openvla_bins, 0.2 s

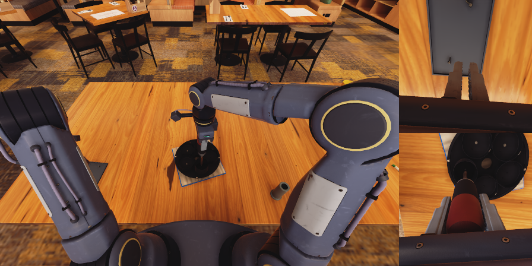R 11 35 612, -2 64 77, -17 -76 63, 37. L -500 181 706, 1 68 73, 99 8 -8, 8. Base. Head 0 50. Camera 729, 0 -64 -77

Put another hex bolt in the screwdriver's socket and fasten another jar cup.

128 128 128 128 128 128 1 116 135 136 136 139 141 21 128 128 128 128 128
